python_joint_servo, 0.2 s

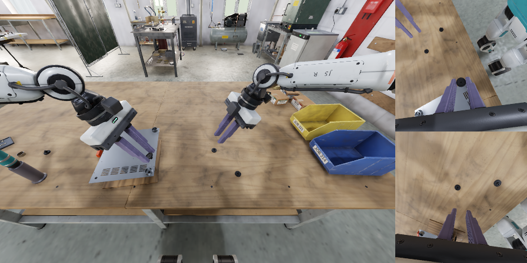R joints 111 33 -120 90 -54 56 -67, 504 -87 147, 0 39 -92, -95 -30 -12, 26. L joints 125 55 -126 117 -61 59 -56, 399 162 178, 0 -38 -93, -97 24 -10, 26. Torso joints 319. Base. Head 0 45. Camera 151 0 531, 71 0 -71, 0 -100 0
right.servo_j([1.932, 0.578, -2.093, 1.578, -0.945, 0.974, -1.165])
right.gripper.move(0.026)
left.servo_j([2.179, 0.963, -2.190, 2.051, -1.057, 1.031, -0.977])
left.gripper.move(0.026)
torso.move(0.319)
base.move(0.000, 0.000, 0.000)
head.move(0.000, 0.787)

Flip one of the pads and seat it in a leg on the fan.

right.servo_j([1.944, 0.439, -2.149, 1.480, -0.987, 1.036, -1.082])
left.servo_j([2.161, 0.898, -2.177, 2.057, -1.165, 1.107, -0.867])
left.gripper.move(0.021)
torso.move(0.318)
